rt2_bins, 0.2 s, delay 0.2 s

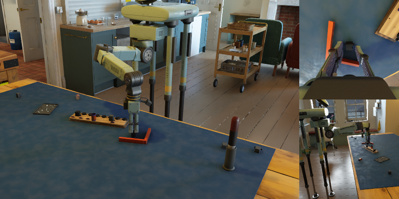R 747 298 50, 0 0 -100, -78 -62 0, 36. Base. Camera 1797 1035 707, -79 -49 -37, -53 85 2

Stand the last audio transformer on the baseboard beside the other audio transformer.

0 128 128 121 128 128 129 178 128 128 128
